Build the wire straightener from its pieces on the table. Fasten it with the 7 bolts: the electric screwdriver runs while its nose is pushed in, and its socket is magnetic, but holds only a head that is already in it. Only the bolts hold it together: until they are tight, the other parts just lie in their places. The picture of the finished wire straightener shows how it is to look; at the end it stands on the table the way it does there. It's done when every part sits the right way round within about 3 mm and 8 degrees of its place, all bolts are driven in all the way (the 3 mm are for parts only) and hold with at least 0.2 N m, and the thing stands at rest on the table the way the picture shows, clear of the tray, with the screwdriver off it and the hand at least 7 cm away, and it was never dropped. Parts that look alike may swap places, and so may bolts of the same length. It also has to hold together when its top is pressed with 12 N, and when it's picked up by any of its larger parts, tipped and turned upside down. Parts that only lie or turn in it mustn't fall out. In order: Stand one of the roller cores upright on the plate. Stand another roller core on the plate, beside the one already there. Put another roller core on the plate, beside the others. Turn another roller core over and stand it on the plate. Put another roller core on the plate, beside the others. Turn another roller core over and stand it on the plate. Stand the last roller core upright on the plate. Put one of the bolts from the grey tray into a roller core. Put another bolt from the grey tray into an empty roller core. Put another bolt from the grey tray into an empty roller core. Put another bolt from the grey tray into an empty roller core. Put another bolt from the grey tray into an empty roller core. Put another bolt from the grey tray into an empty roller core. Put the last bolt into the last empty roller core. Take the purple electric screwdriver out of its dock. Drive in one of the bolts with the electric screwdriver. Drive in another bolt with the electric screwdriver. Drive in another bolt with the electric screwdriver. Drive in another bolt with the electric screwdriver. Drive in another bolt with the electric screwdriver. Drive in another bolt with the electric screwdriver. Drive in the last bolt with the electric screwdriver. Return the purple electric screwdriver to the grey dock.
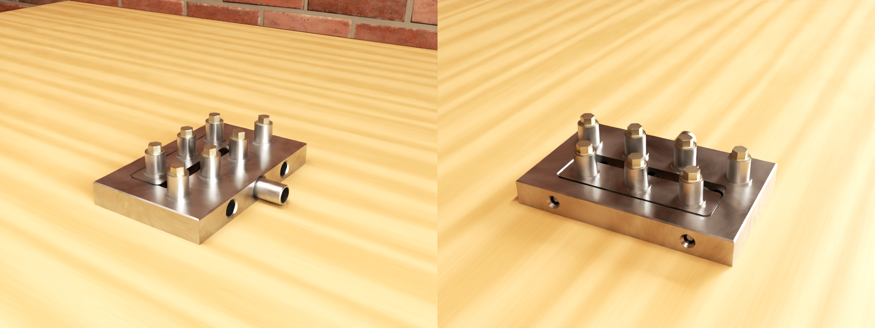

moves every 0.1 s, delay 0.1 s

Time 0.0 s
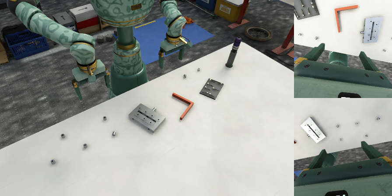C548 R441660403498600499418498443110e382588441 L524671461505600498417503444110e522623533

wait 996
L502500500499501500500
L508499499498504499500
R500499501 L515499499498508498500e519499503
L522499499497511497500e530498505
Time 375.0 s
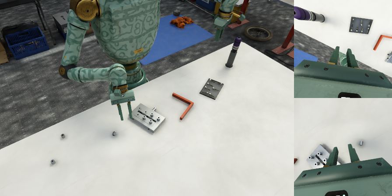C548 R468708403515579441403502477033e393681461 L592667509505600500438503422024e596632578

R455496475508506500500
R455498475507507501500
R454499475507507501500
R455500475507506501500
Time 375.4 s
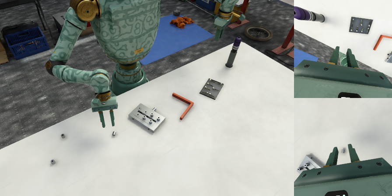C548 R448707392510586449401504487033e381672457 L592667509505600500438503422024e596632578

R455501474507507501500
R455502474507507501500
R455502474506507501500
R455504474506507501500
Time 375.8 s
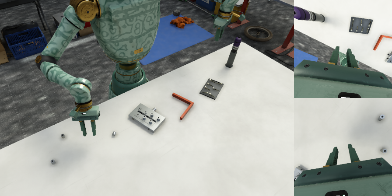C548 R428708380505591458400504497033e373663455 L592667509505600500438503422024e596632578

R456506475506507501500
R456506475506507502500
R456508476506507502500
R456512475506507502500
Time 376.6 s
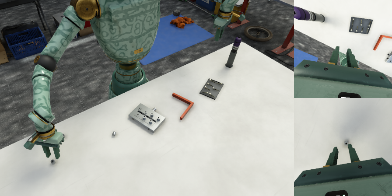C548 R392719359495597475401499517033e378657445 L592667509505600500438503422024e596632578

R497516499
hold
R501502501
hold
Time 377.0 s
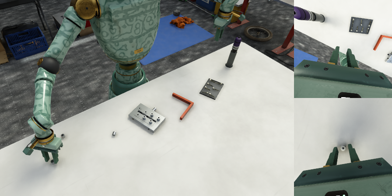C548 R390725358494597476402498518033e382659443 L592667509505600500438503422024e596632578

hold
hold
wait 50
R500502500
R499506500
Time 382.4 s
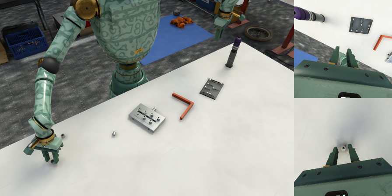C548 R390725358494597475402498518033e382659443 L592667509505600500438503422024e596632578

R499508500
R499508501
R500504501
R500501500500501500500
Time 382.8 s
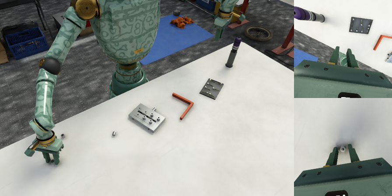C548 R390728358494597476402498518033e383660443 L592667509505600500438503422024e596632578

R500500500500501500468
hold
hold
hold
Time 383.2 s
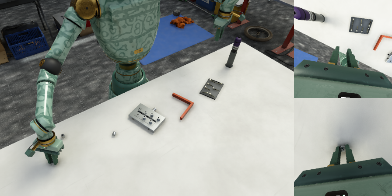C548 R390728358493597476402498519016e383660443 L592667509505600500438503422024e596632578

hold
R500497500
R499493501
R499491501
R500491500
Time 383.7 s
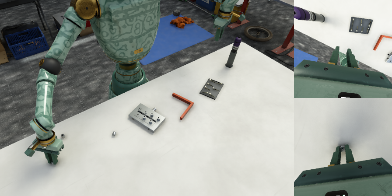C548 R390727359493597476402498519015e383660443 L592667509505600500438503422024e596632578

R500494500
hold
hold
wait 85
R501497500
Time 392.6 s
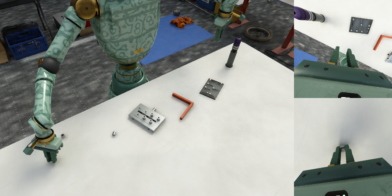C548 R390725359493597476402498519015e382659443 L592667509505600500438503422024e596632578

R503488502500499500500
R508480507500498500500
R520477515501495500500
R532478522501493500500
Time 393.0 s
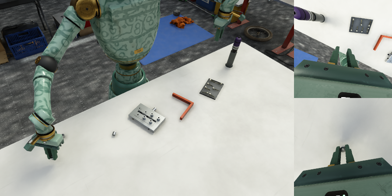C548 R393719361494597475401498516015e379658444 L592667509505600500438503422024e596632578

R539482526501492500500
R543487529502491499500
R544490530502490499500
R544491530502490499500
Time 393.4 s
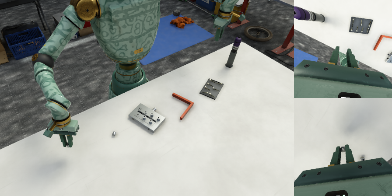C548 R411712372497597476400497504015e374657448 L592667509505600500438503422024e596632578

R545493530502490500500
R545495530501490500500
R544497530501490499500e512511500
R545497530501490499500
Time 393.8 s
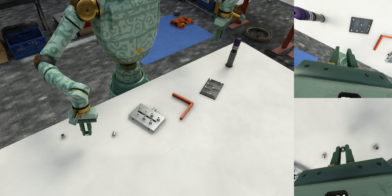C548 R430709385500597477401497488015e375659448 L592667509505600500438503422024e596632578

R544498529500490500500
R544499529500490500500
R544500530501491499500
R544500531501491499500e525517499
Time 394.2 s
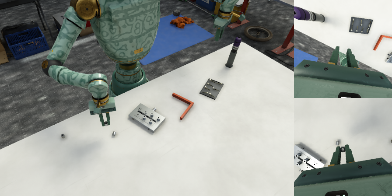C548 R450708398504597477404498474015e383664447 L592667509505600500438503422024e596631578

R543501530500490500500
R543502529499490500500
R543504530500490499500
R543506530500490499500
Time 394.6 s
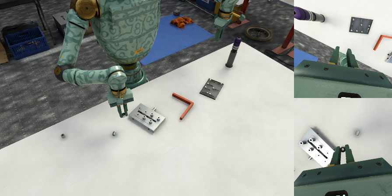C548 R469709412507597478408498460015e395671446 L592667509505600500438503422024e596632578

R543508530500491499500
R541510528499491499500e534515510
R536515525499492499500
R528519519499494499500
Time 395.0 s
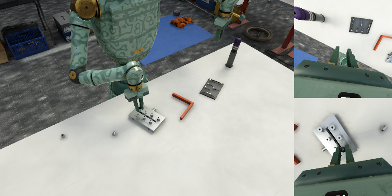C548 R488714424511597479415498447015e410677449 L592667509505600500438503422024e596632578

R514516510
R503511503500499500500
R499508500
R499505500
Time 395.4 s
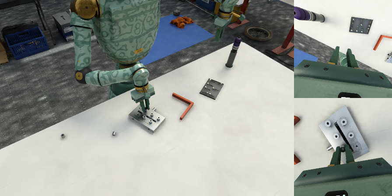C548 R493720428512597479417498444015e415680452 L592667509505600500438503422024e596632578

R499503500
hold
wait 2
R500500500
hold
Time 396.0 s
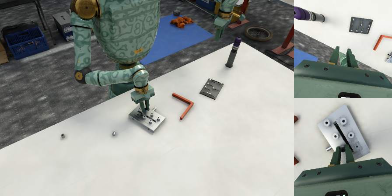C548 R493722428512597479417498444015e415681452 L592667509505600500438503422024e596632578

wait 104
R500501499
R500502499
hold
R499501500
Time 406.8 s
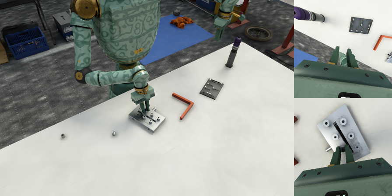C548 R493722428512597479417498444015e415681452 L592667509505600500438503422024e596632578

hold
R500501500500500500514
R500500500500500500509
hold
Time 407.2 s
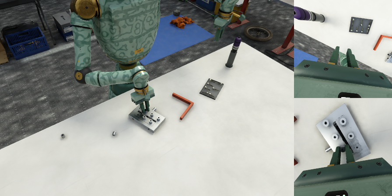C548 R493723428512597479417498444029e415681453 L592667509505600500438503422024e596632578

hold
hold
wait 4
Re501503505
hold
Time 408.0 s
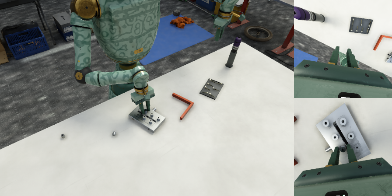C548 R493723427512597479417498444024e415681452 L592667509505600500438503422024e596632578

hold
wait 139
R500498501
R500490500
R498482499500499500500
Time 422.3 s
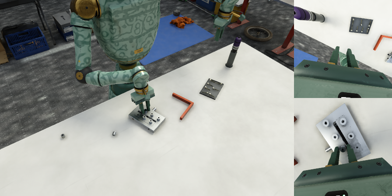C548 R493723428512597479417498444024e415681454 L592667509505600500438503422024e596632578

R488477496499495503500
R477477492497491507500
R471482490497488510500
R468488489497487511508
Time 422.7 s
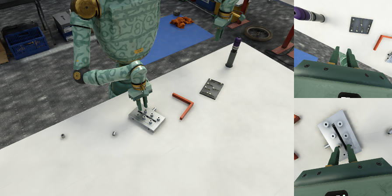C548 R488714426509597477422493438024e413679450 L592667509505600500438503422024e596632578

R466492489498486512500
R465494488498486512500
R465496488498486512500
R465497489499487512500
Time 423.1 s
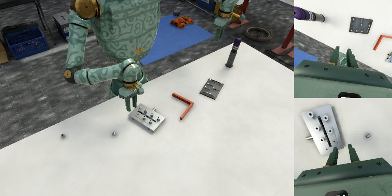C548 R474709421498597474439478424032e404673445 L592667509505600500438503422024e596632578

R466497489499487512500
R466498489499487513500
R466499489500487513500e482490499
R466499488500487512500
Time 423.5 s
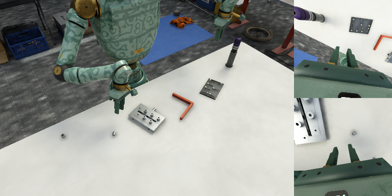C548 R458708416486595471461468414032e395667443 L592667509505600500438503422024e596632578

R467499488501487512500
R467500488501487512500
R467500489501487512500
R466500489502487513500
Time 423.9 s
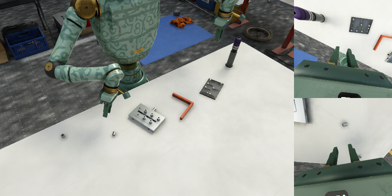C548 R443708411475591468486464408032e386662443 L592667509505600500438503422024e596632578

R466502489502488513500
R466502488502488512500
R466502488503488513500e484490504
R466503488503489513500
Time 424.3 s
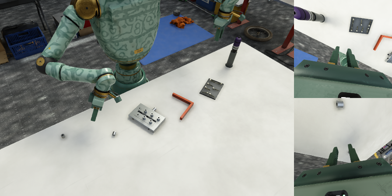C548 R428709406465587465511466406032e378656444 L592667509505600500438503422024e596632578

R466504488504489513500
R466504489504488513500
R466506490504488513500
R467508489505489513500
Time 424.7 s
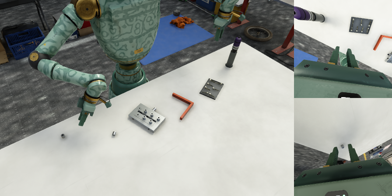C548 R412711400455581463533477409032e372651445 L592667509505600500438503422024e596632578

R466510489505490513500
R467512489505490513500
R471516491505491511500
R476520493504493509500
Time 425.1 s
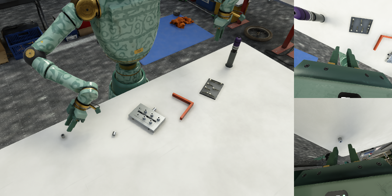C548 R397715395445574461551492414032e368648446 L592667509505600500438503422024e596632578

R487519496502496505500
R497515499500498502500
R500508501
hold
